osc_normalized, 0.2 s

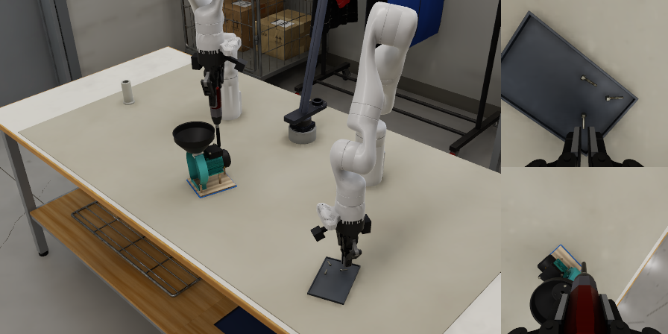R 460 80 363, 0 1 -100, 87 50 1, 30. L 448 547 48, -1 0 -100, -52 -86 0, 7. Camera 1416 1238 1095, -57 -61 -54, -71 70 -4

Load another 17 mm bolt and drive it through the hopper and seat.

[0.000, 0.000, 0.000, 0.000, 0.000, 0.000, 0.55, 0.001, 0.000, -0.060, 0.000, 0.000, 0.000, 0.80]
